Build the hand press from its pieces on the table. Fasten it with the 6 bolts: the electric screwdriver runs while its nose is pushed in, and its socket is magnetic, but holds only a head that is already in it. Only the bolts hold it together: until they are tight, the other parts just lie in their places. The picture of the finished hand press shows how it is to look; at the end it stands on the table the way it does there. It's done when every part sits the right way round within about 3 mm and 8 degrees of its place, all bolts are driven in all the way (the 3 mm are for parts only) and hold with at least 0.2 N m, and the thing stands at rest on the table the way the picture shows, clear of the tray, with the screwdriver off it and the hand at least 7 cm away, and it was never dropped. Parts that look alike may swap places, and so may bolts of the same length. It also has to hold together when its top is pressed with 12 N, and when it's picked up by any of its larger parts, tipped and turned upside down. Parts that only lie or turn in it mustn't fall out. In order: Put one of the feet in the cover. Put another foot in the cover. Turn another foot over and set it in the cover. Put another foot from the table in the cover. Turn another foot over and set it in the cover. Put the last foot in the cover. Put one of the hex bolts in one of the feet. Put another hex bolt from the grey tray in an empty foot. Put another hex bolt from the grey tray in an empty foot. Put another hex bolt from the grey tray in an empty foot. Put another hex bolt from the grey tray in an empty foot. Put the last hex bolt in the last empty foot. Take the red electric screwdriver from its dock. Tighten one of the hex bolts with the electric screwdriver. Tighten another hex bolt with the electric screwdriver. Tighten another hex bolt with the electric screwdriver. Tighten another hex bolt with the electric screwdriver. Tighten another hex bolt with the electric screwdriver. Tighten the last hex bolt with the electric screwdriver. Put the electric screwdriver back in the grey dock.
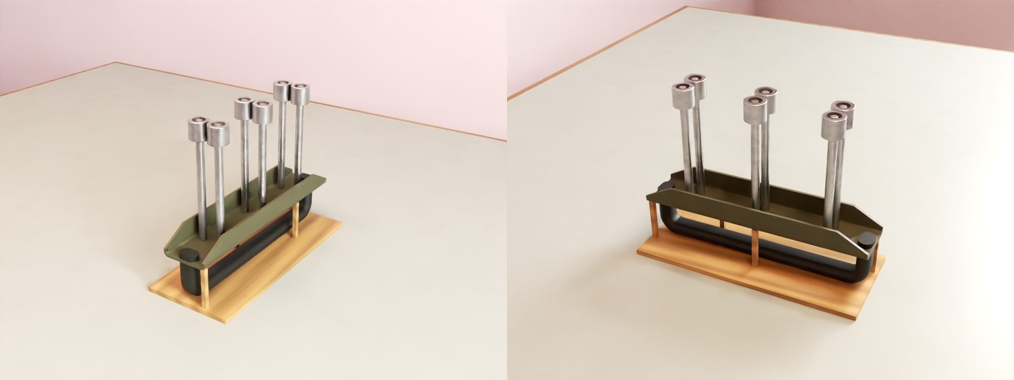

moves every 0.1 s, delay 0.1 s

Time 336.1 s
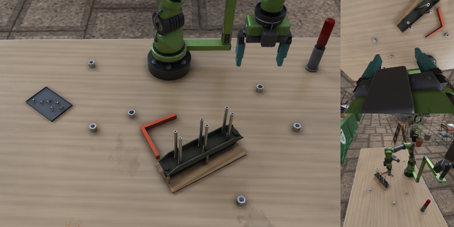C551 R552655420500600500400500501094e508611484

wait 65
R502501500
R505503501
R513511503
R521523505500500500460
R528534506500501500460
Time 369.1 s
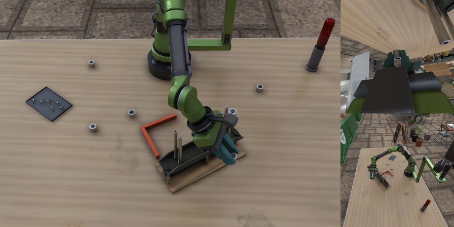C551 R532687376554579470548501587023e496617467

R479456525500526500500
R477467531500526500500
R476483537501525500500
R477501538501521500500
R479513535500516500500
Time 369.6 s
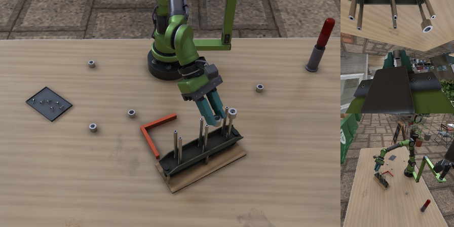C551 R521673392537578450580500560023e494606497

R483518528501510500500
R489516520501505501500
R494512511
R498507504
R499503501
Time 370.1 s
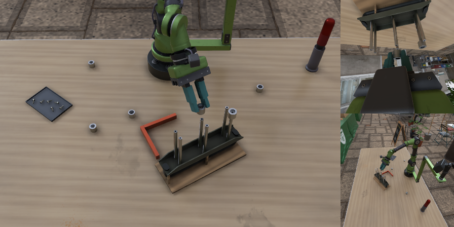C551 R515681403530579446587501549023e492606505

hold
hold
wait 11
R502501497
R504502493
R506503490
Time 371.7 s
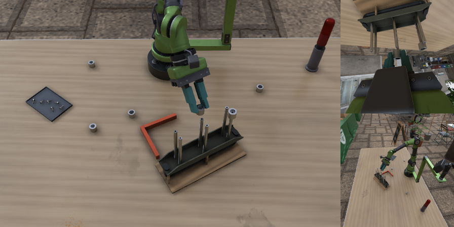C551 R515681402530579446587501549023e492606504

R508503488
R508503487
R508505489
R505506492
R502505495
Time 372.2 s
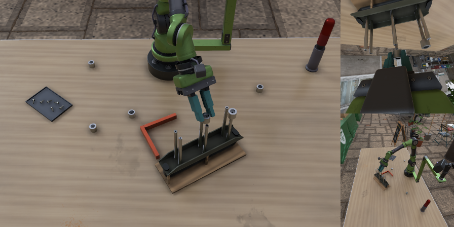C551 R519683396530579446587501549023e494606497

R500505497
R500506498
R500507499
R500506499
R501505500
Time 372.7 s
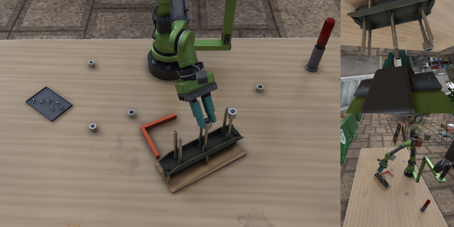C551 R519687394530579446587501549023e495607494

R500503501
R500502501
R500502500
R500502500
hold
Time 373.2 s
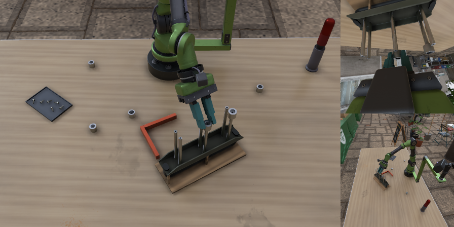C551 R519688395530579446587501549023e495607494

hold
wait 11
R500500500
R499499501
hold
R500500500
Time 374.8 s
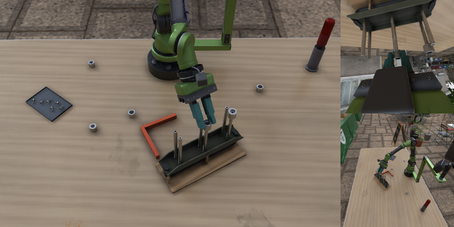C551 R519688395530579446587501549023e495607494

hold
R500501500
R500502500
hold
R500502500
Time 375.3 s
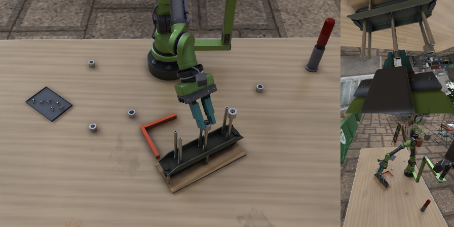C551 R519688395530579446587501549023e495607494

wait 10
R500501500500500500517
hold
hold
hold
hold
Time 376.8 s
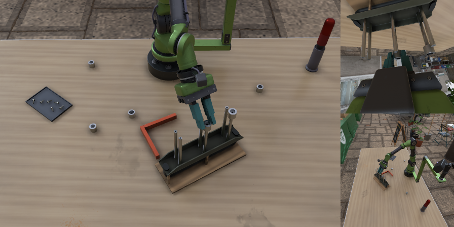C551 R519689395530579446587501549040e495607494

hold
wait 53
R500498501
R500496502
R499494502
R499492503
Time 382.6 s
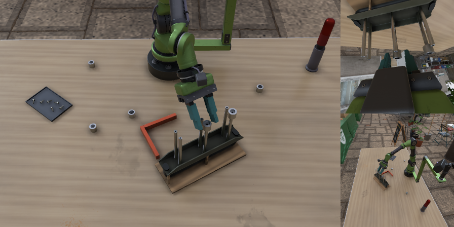C551 R519688395530579446587501549040e494607495

R498489503
R498486503
R495484505
R491484507
R481483514504499502500
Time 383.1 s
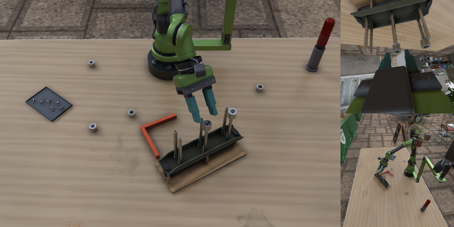C551 R517681398530579446587501549040e493606501

R470481524508497504504
R462483531513495508500
R458488535519493511500
R457498537523492514500
R457508537524492517500
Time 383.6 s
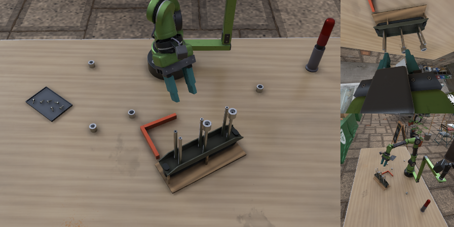C551 R499673412522592467583500556044e491606507

R459520535524492518500
R461530531523492518500
R465537528523491519500
R469540524522491519500
R472542521520491519500
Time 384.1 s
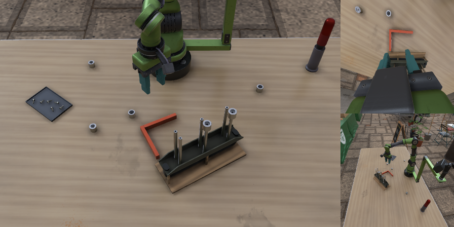C551 R479686429491599509573501568044e492607496

R474544519519492520500
R476545519518492519500
R478544519516493518500
R480542519512494515500
R483539517508496510500
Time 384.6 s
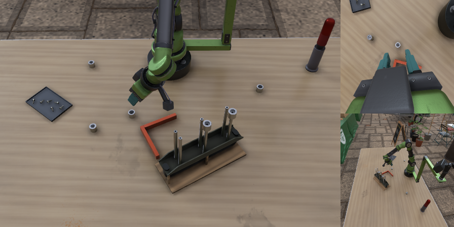C551 R464712440454581536562500579044e497613475

R487532513504498505500
R490524509502499502500
R494516505
R497508502
R499503500
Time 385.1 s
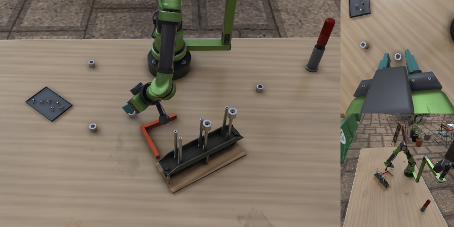C551 R460724444449577539560499580044e498617467

hold
hold
hold
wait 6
R500506500
R500517500
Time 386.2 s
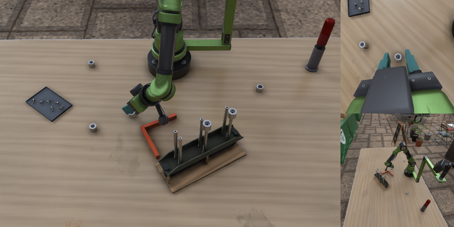C551 R460725444449577539560500580044e498618466

R500521500
R500517500
R500511499
R500508499
R500506499
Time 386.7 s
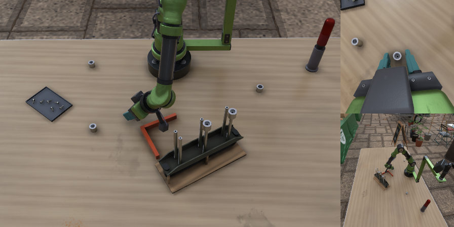C551 R460733444449577539560500580044e499622460

R500504500
R500503500500500501487
R501503500
hold
R500501500
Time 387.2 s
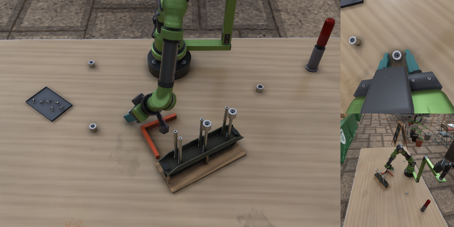C551 R460735444448576539561500580044e500623458

hold
R500500500500500500485
R500500500
hold
hold
hold
R500500500500500500490
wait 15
R500498500
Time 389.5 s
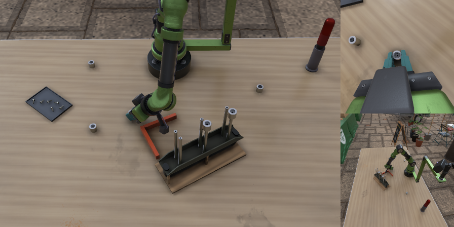C551 R460735444449576539560500580023e500623458

R499495501
R498491497496499495500
R496488488491498487500
R495488484485497479500
R495493485481496473500
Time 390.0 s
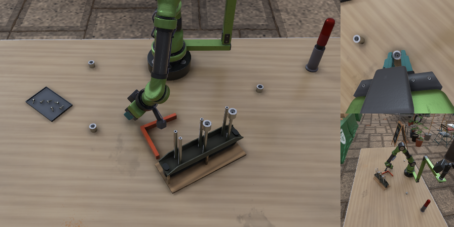C551 R458730439467591524558500582023e493616468

R496497487481495472500
R497498488482495475500
R497499490484496477500
R497500491486496477500
R497501490486496476500
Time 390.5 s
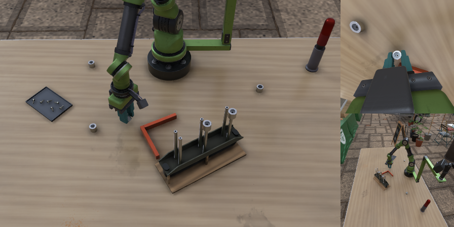C551 R456729434507600496551500586023e476612480

R497501489485496475500
R497500487484496472500
R497500486482495467500e446527497
R496501484482495468500e450534489
R495503483485496474500e460536483
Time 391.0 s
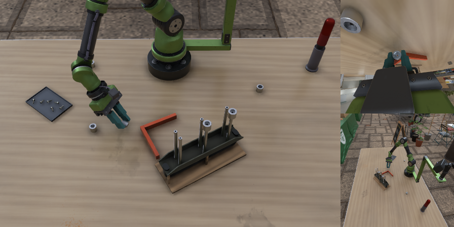C551 R455730427557577472544499590023e452624479

R495506487491497483500e475529484
R498507493496498492500
R500506497e499507491
R500505499
R500505500e503502493
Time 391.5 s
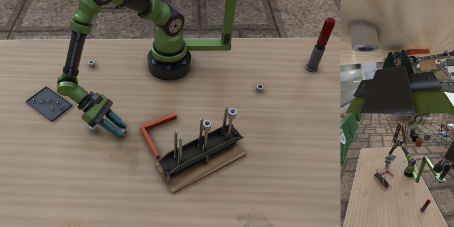C551 R454733423570564468541500591023e445632473

R500504501
R500503501e503501495
R500502501
hold
hold
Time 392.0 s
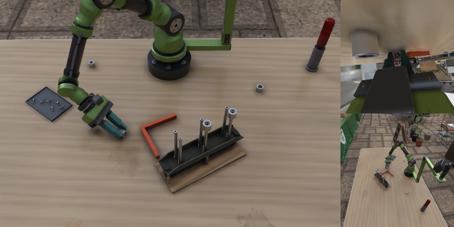C551 R453734423569565468541500591023e446633471

R500500500
hold
hold
R500500500500500500514
R500500500500500500512
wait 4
R500500500500500501500
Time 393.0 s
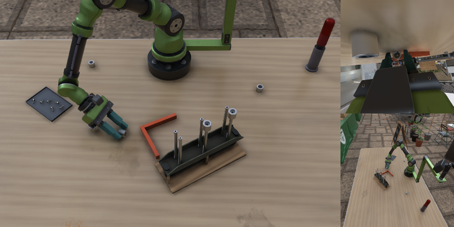C551 R453734423569565468541500591035e446633471

R499500500502500504500
R499500500504500509500
R500500500508500517500
R500500501512500525500
R500501501515500531500
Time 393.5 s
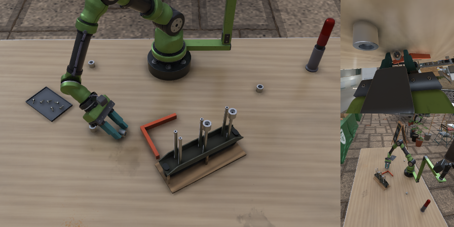C551 R453735424552582477541500591035e458625469

R498501502517500535500
R497501502517500537500
R497500501517500536500e553494489
R497501501517500536500e547502485
R496501501516500536500
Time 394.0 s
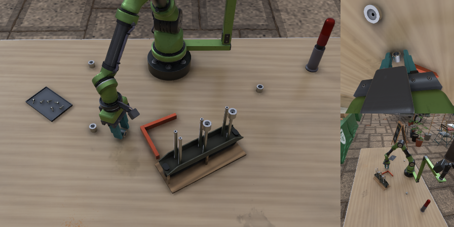C551 R452735424490599506541499591035e486619464

R496500501515500534500e555520474
R497499500514500531500
R498499500511500525500
R499499500508500518500
R499499501505500510500
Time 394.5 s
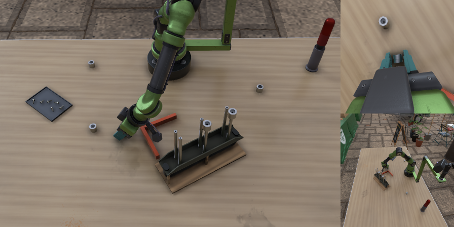C551 R451735424444579525541500591035e511631453

hold
hold
R500501500
hold
hold
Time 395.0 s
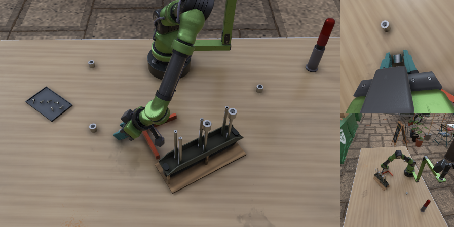C551 R451735424442577526541500591035e513632452

hold
hold
hold
hold
R500500500500500500482
hold
hold
hold
hold
hold
hold
hold
R500500500500500500490
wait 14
R500497500
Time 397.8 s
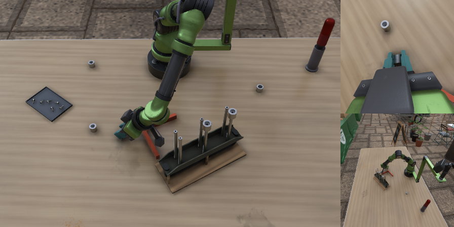C551 R451735424442577526541500591023e513632452

R501492500
R508484497498500495500
R517477495494501488500
R524475494489501476500
R528476494485500465500
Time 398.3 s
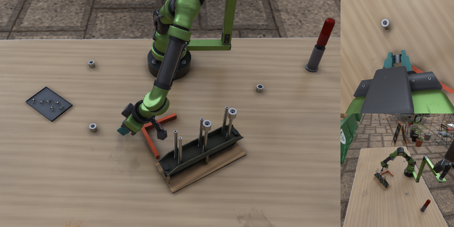C551 R459725422463591517542500591023e505621463

R529477493482500460500
R529477491480501458500
R530477490479503458500
R531477489479505458500
R532477489478509460500
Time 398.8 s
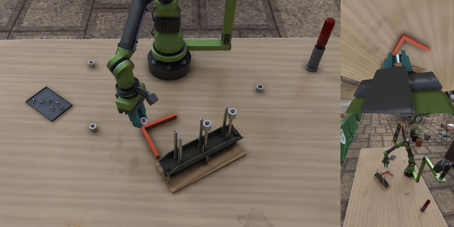C551 R474714419530594486545500589023e486611480

R531475488477513462500
R533471487480517471500
R536467487486521483500
R540465489493522492500
R542465491498522497500
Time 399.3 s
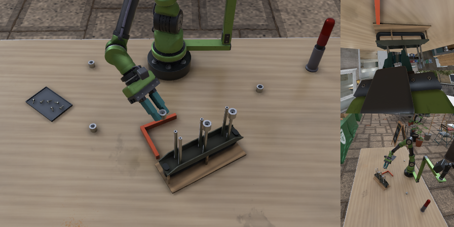C551 R495696412551565443574501567023e487607494

R539468492500520499500
R535472493500517500500
R528479493500511500500
R522486494500506499500
R515493496
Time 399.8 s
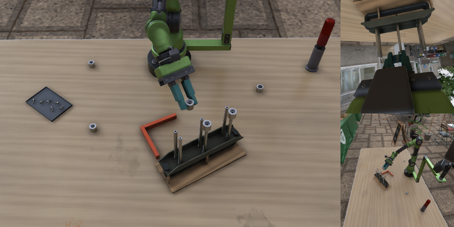C551 R511684409537565433587500549023e493606512

R508497497
hold
hold
hold
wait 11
R501500498
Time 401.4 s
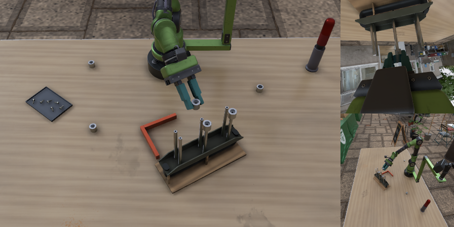C551 R512684408538564433587500549023e493606512

R503501495
R505501492
R506500490
R506500489
R505500490
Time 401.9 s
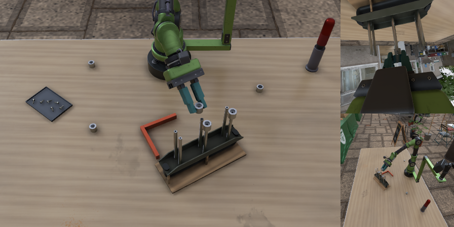C551 R514684404538565433587500549023e493606508

R504500492
R503501494
R501503497
R500505499
R500507500
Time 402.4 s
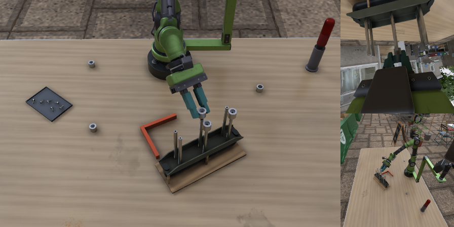C551 R515686401538564433587500549023e493606504

R500508500
R501508500
R501507500
R501506499
R500504499
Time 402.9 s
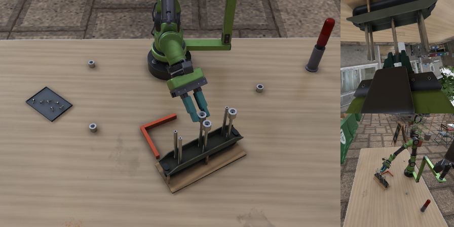C551 R516690401538564433587500549023e493606501

R500503499
R500502499
R500502500
R500502500
hold
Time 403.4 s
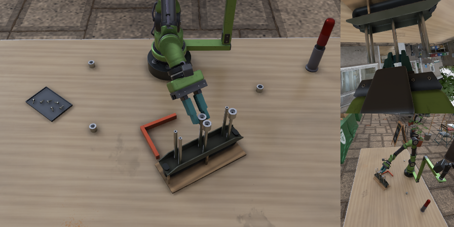C551 R516691401538564433587500549023e492606500

R499502500
hold
hold
R500501500500501501500
hold
